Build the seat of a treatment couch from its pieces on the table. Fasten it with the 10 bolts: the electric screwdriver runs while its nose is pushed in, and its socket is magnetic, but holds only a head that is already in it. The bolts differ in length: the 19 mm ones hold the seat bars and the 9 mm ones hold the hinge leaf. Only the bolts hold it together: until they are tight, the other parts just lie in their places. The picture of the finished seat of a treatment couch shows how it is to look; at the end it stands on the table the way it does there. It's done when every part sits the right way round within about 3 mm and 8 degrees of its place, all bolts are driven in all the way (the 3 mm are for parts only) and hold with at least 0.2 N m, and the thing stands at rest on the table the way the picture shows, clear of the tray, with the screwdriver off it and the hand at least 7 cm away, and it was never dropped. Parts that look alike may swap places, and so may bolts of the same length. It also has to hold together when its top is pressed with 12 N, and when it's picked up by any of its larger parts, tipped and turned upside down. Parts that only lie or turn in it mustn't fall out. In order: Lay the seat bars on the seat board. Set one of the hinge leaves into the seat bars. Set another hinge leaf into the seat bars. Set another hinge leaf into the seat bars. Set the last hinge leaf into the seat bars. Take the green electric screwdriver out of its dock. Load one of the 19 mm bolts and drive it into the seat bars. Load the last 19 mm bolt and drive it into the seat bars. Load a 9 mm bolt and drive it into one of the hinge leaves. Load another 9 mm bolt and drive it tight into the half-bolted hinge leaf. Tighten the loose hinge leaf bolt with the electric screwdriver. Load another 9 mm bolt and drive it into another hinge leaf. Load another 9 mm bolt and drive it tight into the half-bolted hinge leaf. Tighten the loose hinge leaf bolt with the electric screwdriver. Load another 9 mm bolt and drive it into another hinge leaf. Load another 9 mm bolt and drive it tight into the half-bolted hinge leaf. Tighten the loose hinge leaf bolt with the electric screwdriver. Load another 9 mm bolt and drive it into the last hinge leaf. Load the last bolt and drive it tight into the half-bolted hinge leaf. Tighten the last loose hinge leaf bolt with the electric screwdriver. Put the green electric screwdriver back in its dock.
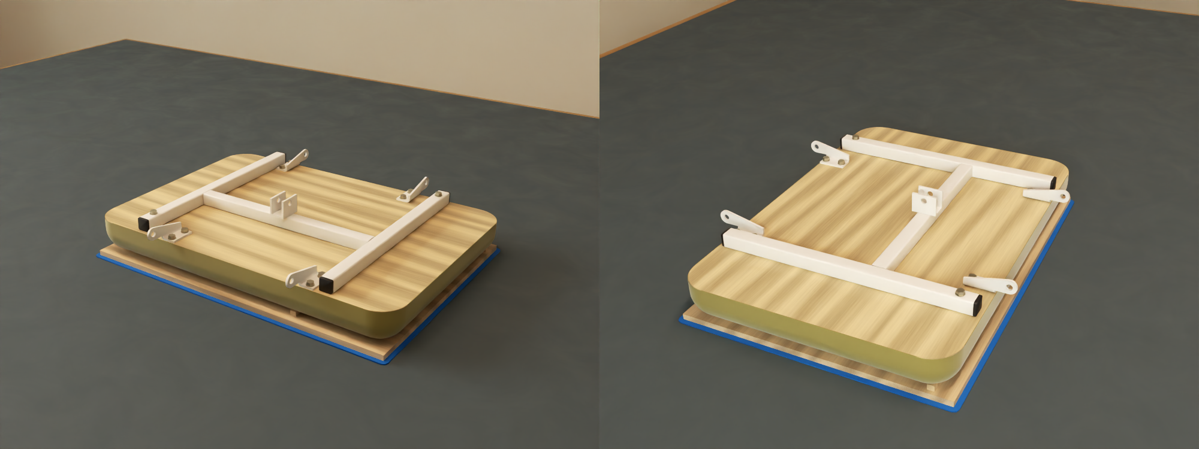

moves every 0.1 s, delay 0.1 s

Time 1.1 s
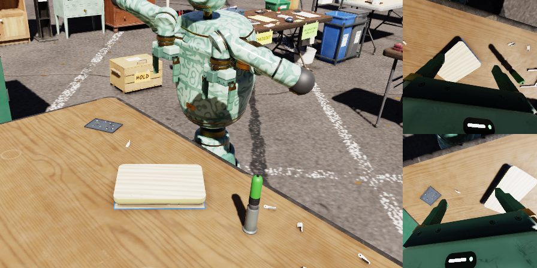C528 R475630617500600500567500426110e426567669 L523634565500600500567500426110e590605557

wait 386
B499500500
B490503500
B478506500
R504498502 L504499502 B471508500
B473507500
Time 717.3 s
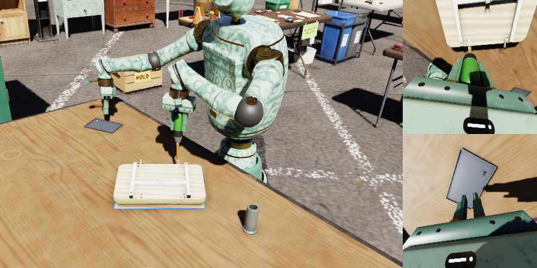C528 R401697666499599489474510596014e452649724 L491664570500600500403500524033e545621525

R486518510507509499500
R494515504
R499510501
R501504501500500501500
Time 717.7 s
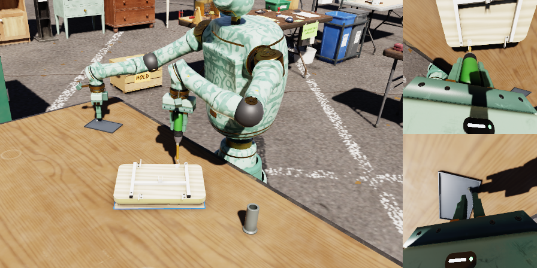C528 R394704671502600500489500599014e450648717 L491664570500600500403500524033e545621525

R501500500500500501500
hold
hold
hold
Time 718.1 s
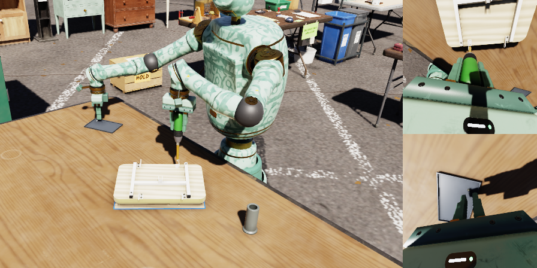C528 R394705671501600500489500599014e450649717 L491664570500600500403500524033e545621525

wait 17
L500499500
L500501499
L500502498
L500502498
L500502498
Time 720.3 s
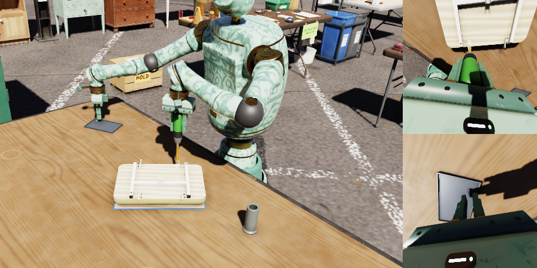C528 R394705671500600500489500599014e450649717 L491665570500600500403500524033e546622525

L500501498
L500501499
L500501500e500505501
hold
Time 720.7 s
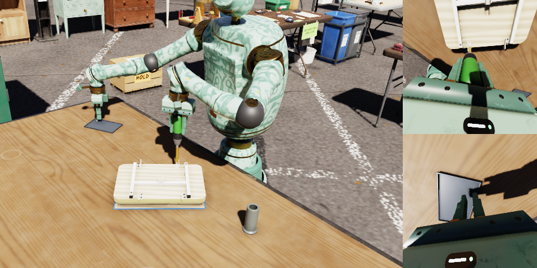C528 R394705671500600500489500599014e450649717 L490666569500600500403500524033e546623525

hold
L501499500
L501500500
hold
hold
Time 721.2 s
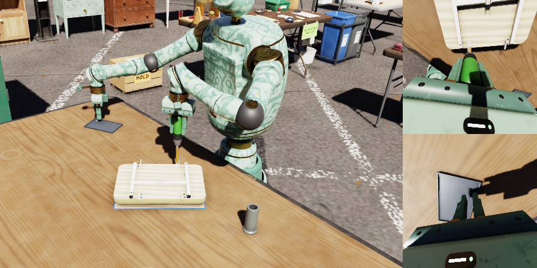C528 R394705671500600500489500599014e450649717 L490667569500600500403500524033e546624525

L500500501
hold
hold
L501499500
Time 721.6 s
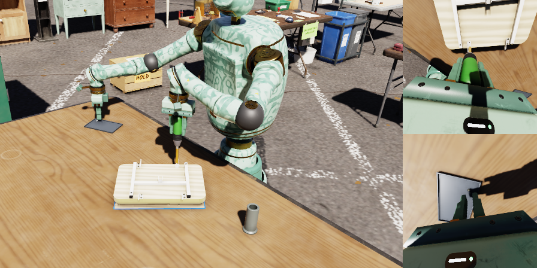C528 R394705671500600500489500599014e450649717 L490667569500600500403500524033e546625525

hold
hold
L500500500
hold
L500501501
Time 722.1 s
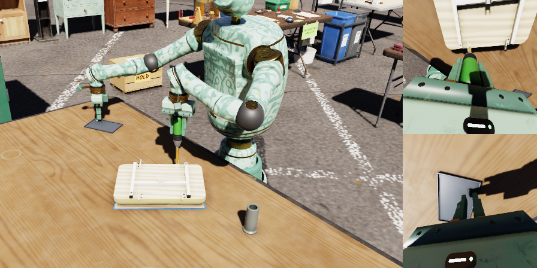C528 R394705671500600500489500599014e450649717 L490668569500600500403500524033e546625525

hold
hold
L501499500
L501500500
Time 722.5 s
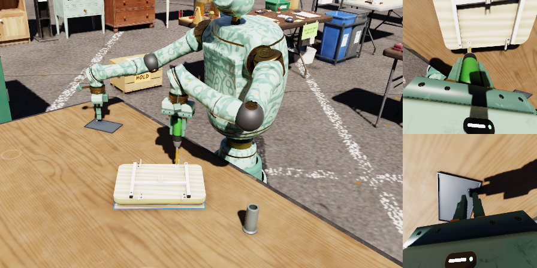C528 R394705671500600500489500599014e450649717 L490668569500600500403500524033e546625526

hold
hold
L500500501
hold
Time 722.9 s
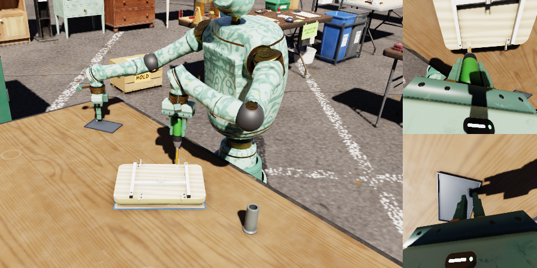C528 R394705671500600500489500599014e450649717 L490669569500600500403500524033e546625526

L501499500
hold
hold
hold
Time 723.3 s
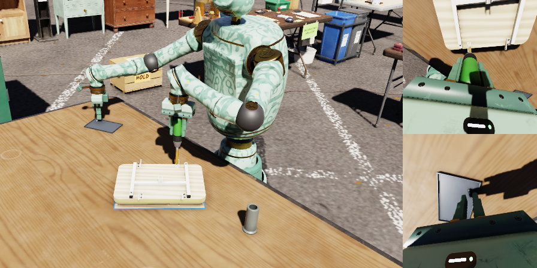C528 R394705671500600500489500599014e450649717 L490669569500600500403500524033e547625525

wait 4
L500500501
L500501501
hold
L501502500
L501503501
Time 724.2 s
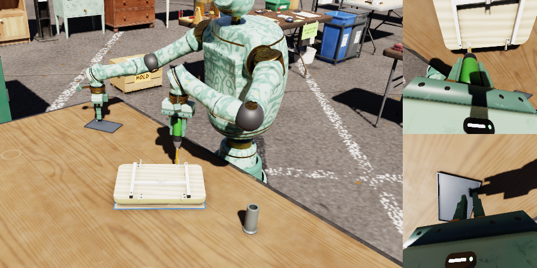C528 R394705671500600500489500599014e450649717 L490669569500600500403500524033e546625526

L501503501
hold
hold
L501503500
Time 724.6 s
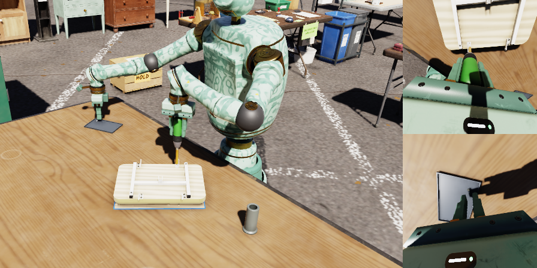C528 R394705671500600500489500599014e450649717 L490669569500600499403500524033e546626526

hold
L500502501
hold
hold
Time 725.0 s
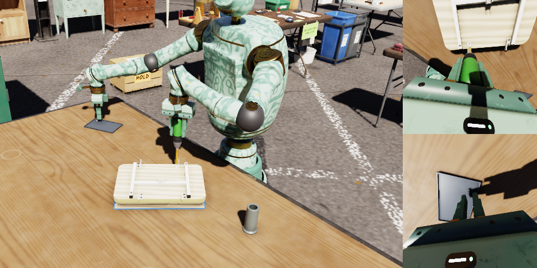C528 R394705671500600500489500599014e450649717 L490669569500600500403500524033e546626526

L500502500
hold
hold
L501502500
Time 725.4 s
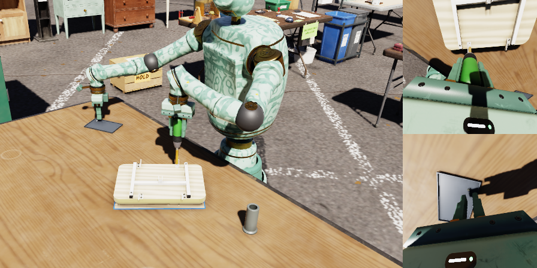C528 R394705671500600500489500599014e450649717 L490669569500600500403500524033e546626526

hold
hold
hold
L500502501
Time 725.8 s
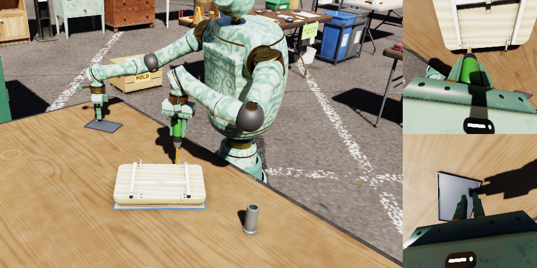C528 R394705671500600500489500599014e450649717 L490669569500600500403500524033e547626526

hold
hold
hold
hold
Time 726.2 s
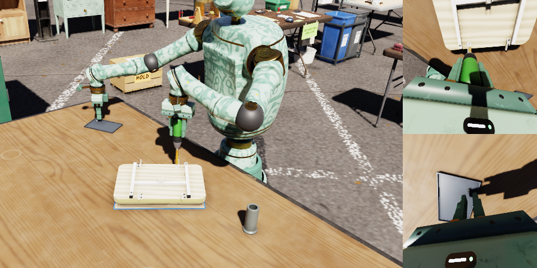C528 R394705671500600500489500599014e450649717 L490669569500600500403500524033e546626526

hold
hold
hold
hold
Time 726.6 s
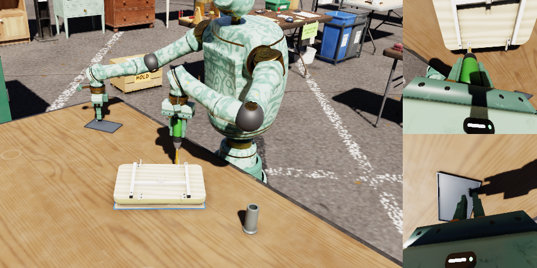C528 R394705671500600500489500599014e450649717 L490669569500600500403500524033e546626526

hold
L500501500
L500496500
L500490501
L501488504
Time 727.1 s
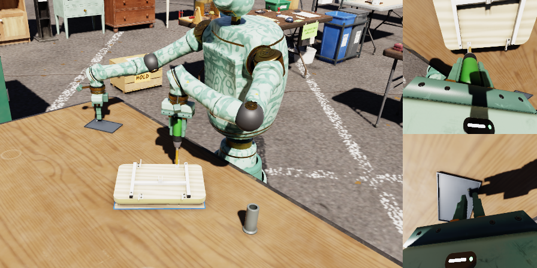C528 R394705671500600500489500599014e450649717 L490669569500600500403500524033e546626526

L503488507
L503493506
hold
hold
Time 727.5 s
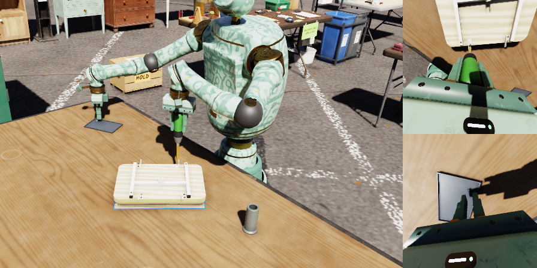C528 R394705671500600500489500599014e450649717 L491665571500600500403500524033e545623525

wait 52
R499500498
R498501496
R498501495500501500500
R498501496
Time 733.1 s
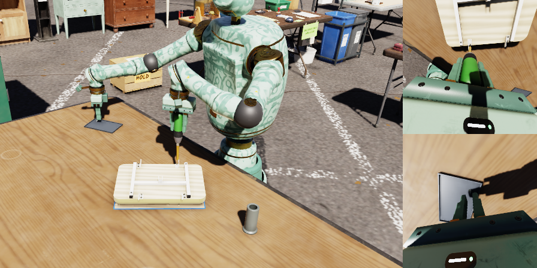C528 R394705670501600500489500599014e450649716 L491665571500600500403500524033e545623525

R498501496500501501500
R498503496
R499503497
R499502499
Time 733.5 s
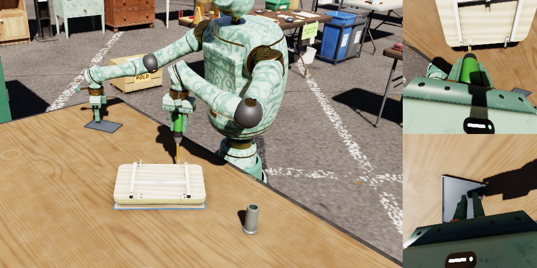C528 R393706668500600500490500600014e450649713 L491665571500600500403500524033e545623525

R500501500
R500501501
hold
R501501501
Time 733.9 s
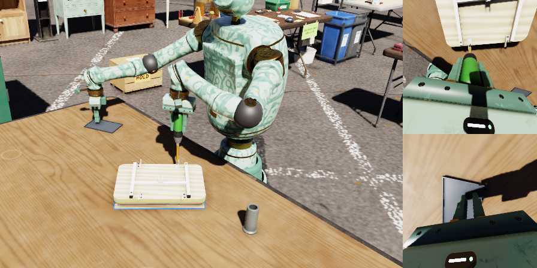C528 R392707668500600500490500600014e450649713 L491665571500600500403500524033e545623525

hold
hold
R500499500
hold
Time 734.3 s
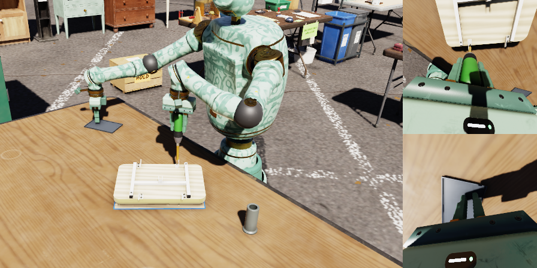C528 R392708668500600500490500600014e450649713 L491665571500600500403500524033e545623525

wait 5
R501500500
R500500500
R498500500
R497500500
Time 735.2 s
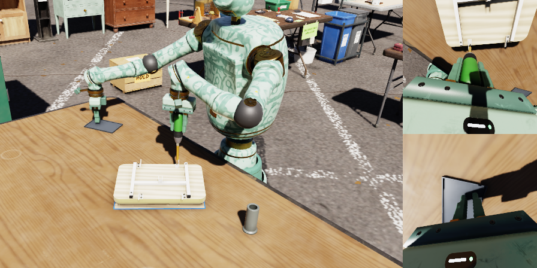C528 R392708668500600500490500600014e450649712 L491665571500600500403500524033e545623525

R496500500
R496500500
R495500500
R496500499
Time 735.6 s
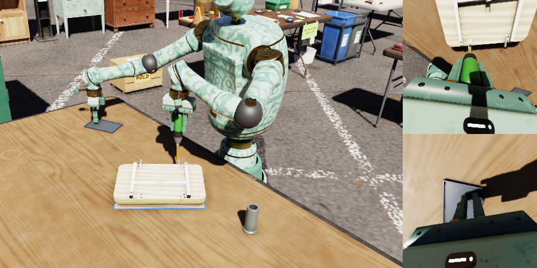C528 R391708668500600500490500600014e449648711 L491665571500600500403500524033e545623525

R497500500
R498499500
R499498501
R501496502500500499500
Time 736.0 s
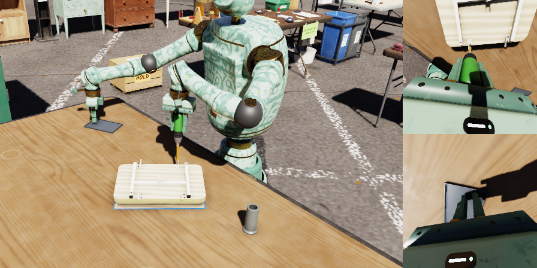C528 R389708668500600500490500600014e449648709 L491665571500600500403500524033e545623525

R503493505501500496500
R505492507501500494500
R506494507500500493500
R505497506500500494500
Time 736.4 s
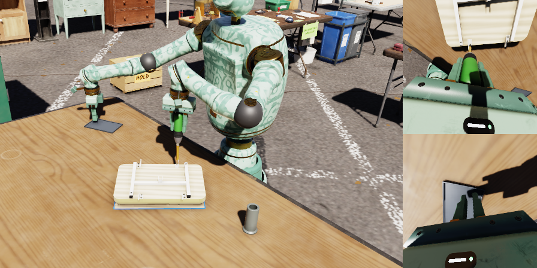C528 R390706669505600501490499599014e448646709 L491665571500600500403500524033e545623525

hold
R501499501
hold
hold
hold
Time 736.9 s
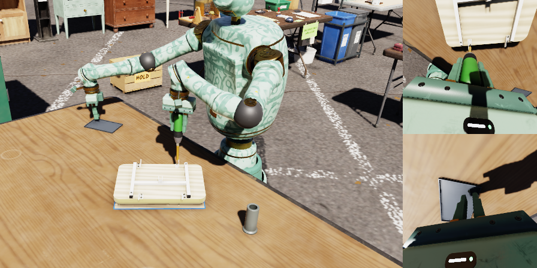C528 R391705671510599501490500599014e447645709 L491665571500600500403500524033e545623525

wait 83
R500501497500500503500
R500502495500500505500
R500502495500500506500
R499501495499499505500
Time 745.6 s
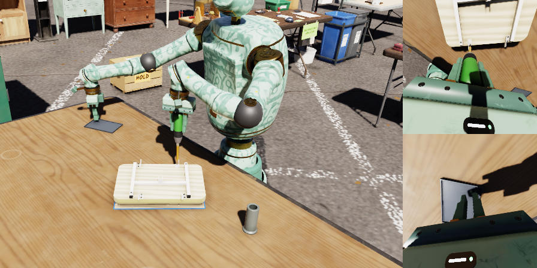C528 R391706669506600501490499600014e448646709 L491665571500600500403500524033e545623525

R499503496499499504500
R500503498
R500502499500500501500
R500501500
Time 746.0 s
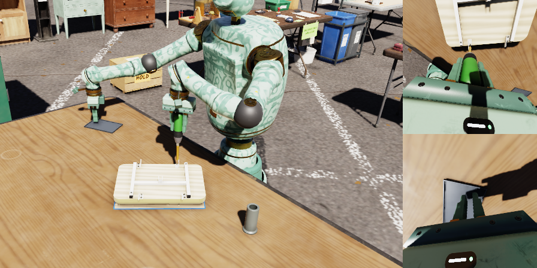C528 R391707668501600500489500599014e449648711 L491665571500600500403500524033e545623525

R501501500
hold
R500500500
R500500500
